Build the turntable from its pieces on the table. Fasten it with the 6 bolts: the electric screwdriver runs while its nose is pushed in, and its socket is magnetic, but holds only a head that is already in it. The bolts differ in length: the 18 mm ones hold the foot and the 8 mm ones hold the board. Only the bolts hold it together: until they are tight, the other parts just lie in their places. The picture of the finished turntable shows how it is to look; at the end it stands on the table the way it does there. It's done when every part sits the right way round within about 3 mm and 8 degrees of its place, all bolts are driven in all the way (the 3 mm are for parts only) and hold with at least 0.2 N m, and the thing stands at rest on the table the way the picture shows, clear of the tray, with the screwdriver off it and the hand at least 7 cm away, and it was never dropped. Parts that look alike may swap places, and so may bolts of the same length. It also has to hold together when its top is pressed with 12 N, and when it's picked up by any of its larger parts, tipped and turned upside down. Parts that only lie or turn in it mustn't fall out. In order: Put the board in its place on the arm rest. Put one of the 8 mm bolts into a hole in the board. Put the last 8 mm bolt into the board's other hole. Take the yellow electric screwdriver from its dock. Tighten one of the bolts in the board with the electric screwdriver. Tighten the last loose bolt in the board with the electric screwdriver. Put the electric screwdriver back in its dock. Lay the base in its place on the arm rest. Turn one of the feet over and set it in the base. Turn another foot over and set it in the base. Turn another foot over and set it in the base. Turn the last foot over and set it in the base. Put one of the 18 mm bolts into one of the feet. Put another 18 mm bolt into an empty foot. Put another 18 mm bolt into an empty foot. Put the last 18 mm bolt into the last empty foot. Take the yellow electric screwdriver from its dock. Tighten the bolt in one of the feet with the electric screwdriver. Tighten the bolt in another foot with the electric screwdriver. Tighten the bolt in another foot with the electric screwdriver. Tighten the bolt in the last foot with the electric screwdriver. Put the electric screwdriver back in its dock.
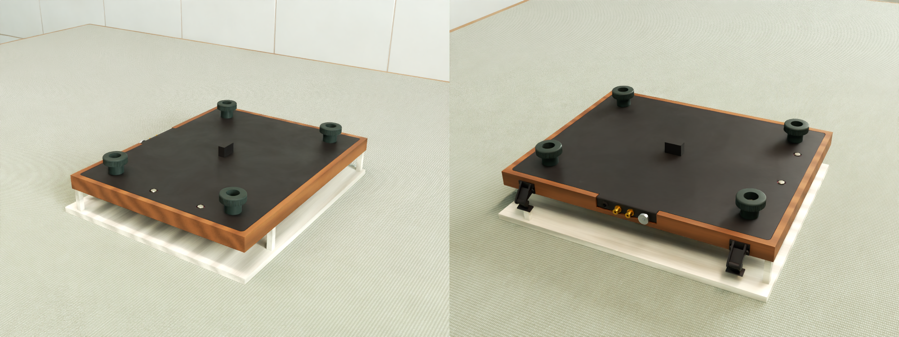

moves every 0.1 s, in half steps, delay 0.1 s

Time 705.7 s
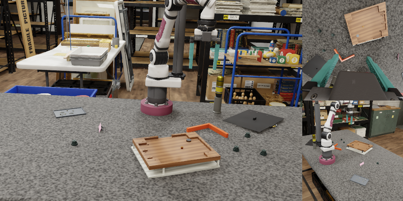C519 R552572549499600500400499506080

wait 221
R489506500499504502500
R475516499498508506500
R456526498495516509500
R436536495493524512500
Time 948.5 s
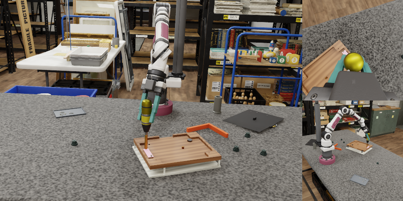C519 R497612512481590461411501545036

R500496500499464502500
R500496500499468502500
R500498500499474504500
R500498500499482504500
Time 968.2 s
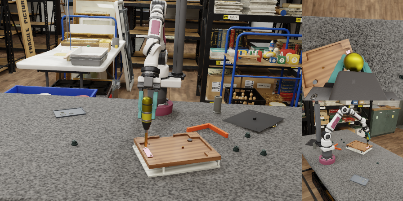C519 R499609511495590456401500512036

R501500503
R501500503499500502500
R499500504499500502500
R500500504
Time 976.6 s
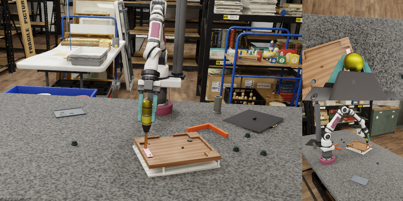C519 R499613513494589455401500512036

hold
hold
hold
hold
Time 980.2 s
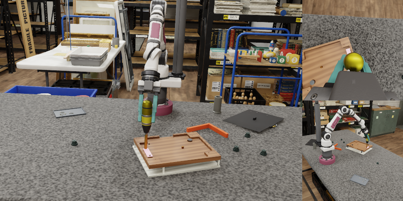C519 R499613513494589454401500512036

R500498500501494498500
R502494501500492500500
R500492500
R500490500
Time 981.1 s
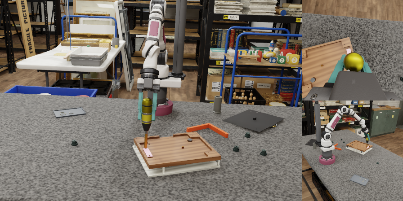C519 R499611513496589454400500508036

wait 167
R501494498
R504478491500498500500
R509466476500494500500
R515470450503488499500
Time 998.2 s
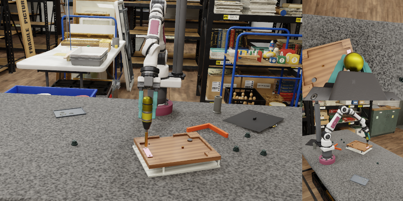C519 R500608511497589454400500507036

R517480432503486499500
R518494436498486499500
R513506454497488501500
R507518475
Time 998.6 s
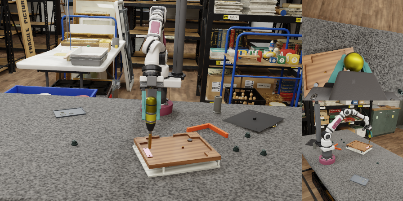C519 R504606498501590456400500497036

R504522491
R503514499498500499500
hold
hold
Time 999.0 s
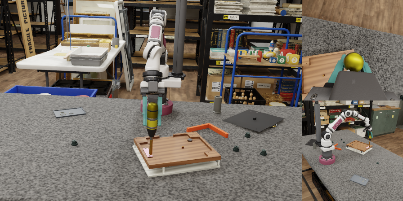C519 R504609496502589455400500496036

hold
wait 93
R499500502
R499500504
R498500506
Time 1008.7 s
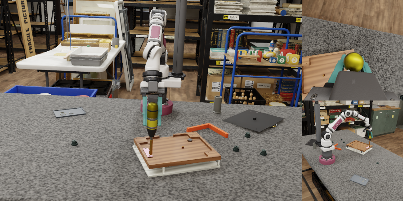C519 R504610497502589455400500496036

R498500506
R498500506
R496500505
R497500503
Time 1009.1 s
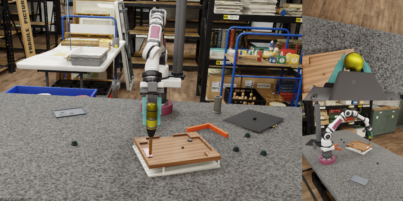C519 R504610498502589455400500496036

R499500502
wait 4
R499498502
hold
hold
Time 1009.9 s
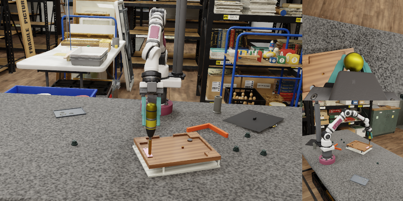C519 R503610498502589455400500496036

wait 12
R500500500
R500502500
R500502500
R500502500
R500504500
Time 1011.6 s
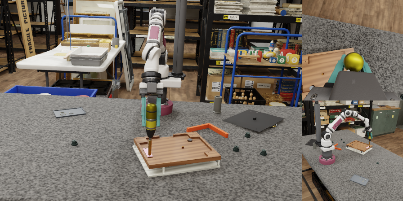C519 R503611498502589455400500496036

hold
R500504500
hold
hold
hold
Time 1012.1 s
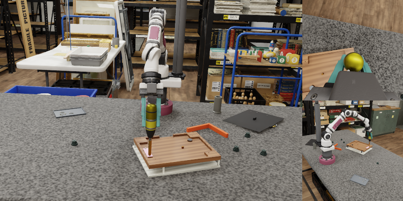C519 R503611498502589455400500496036

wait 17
R500502500500506500500
R499500502500516500500
R499498502500524500500
R499498502503532499500
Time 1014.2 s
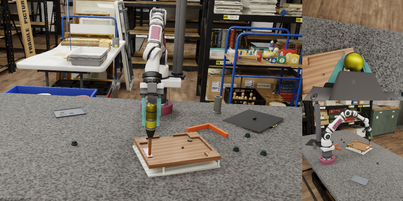C519 R503611498499589455400500501036

R497498501503536499500
R499500504502536501500
R499500504502538501500
R499500502500538500500
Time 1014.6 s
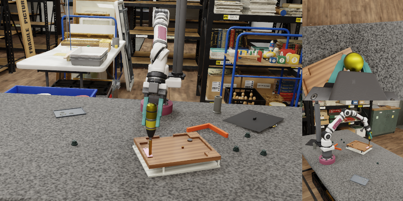C519 R502611499488590457404500526036

R499502502500538500500
R499500502500536500500
R497500503501536498500
R497502501501536498500
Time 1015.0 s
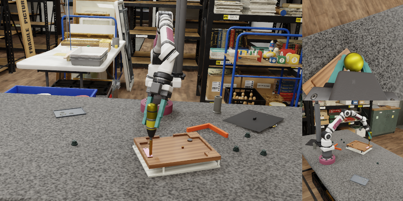C519 R501611500476589462415500553036

R497502501500538500500
R497502503500538500500
R499502502500536500500
R499502502500536500500
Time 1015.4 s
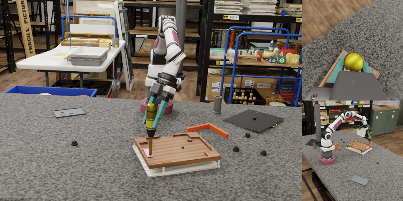C519 R500611501467590470433500574036

R499502502500534500500
R497504501500530500500
R497504501500522500500
R500504500500510500500
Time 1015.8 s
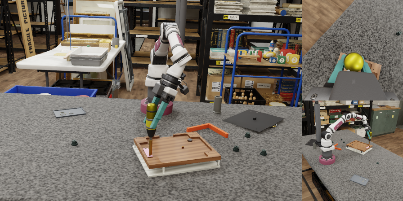C519 R499611502460590480455500589036

R500504500500502500500
hold
hold
hold
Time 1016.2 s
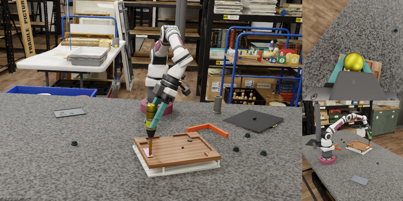C519 R499611502459589482459500591036

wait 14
R500502500501494498500
R500498500501488498500
R501496498501480498500
R501498498501474498500
R501498498501470498500
